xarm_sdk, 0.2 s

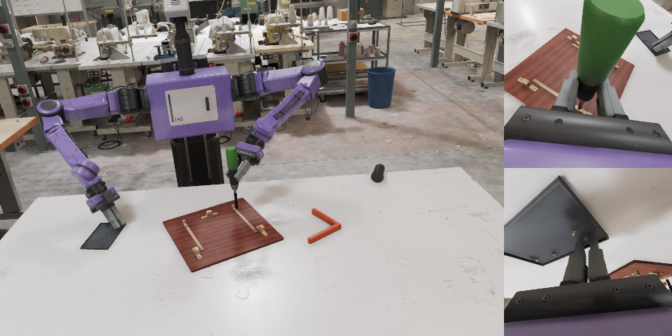R 491 -320 783, 34 36 -87, -73 68 0, 9. L 518 93 914, 56 -67 -49, -77 -64 0, 31. Base. Camera 1825 -63 1562, -89 15 -43, 20 98 -7
right.set_servo_cartesian([490.5, -319.6, 783.0, 180.0, 29.9, -133.1])
right.set_gripper_position(84)
left.set_servo_cartesian([518.4, 92.8, 914.0, -180.0, -60.5, -50.2])
left.set_gripper_position(278)
base.move(0.0, 0.0, 0.0)

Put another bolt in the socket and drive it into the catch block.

right.set_servo_cartesian([490.5, -319.6, 779.1, 180.1, 29.9, -133.1])
right.set_gripper_position(87)
left.set_servo_cartesian([518.5, 92.8, 911.5, -179.9, -60.6, -50.2])
left.set_gripper_position(0)
